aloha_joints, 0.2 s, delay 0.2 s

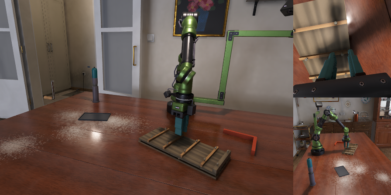R joints -8 23 0 117 -11 46 -73, 365 51 52, 0 0 -100, -93 36 0, 30. Camera 1030 119 371, -91 -30 -27, -32 95 3
[-0.141, 0.403, -0.008, 2.041, -0.197, 0.810, -1.281, 0.32]

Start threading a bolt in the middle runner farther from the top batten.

[-0.143, 0.402, -0.010, 2.040, -0.197, 0.812, -1.277, 0.00]
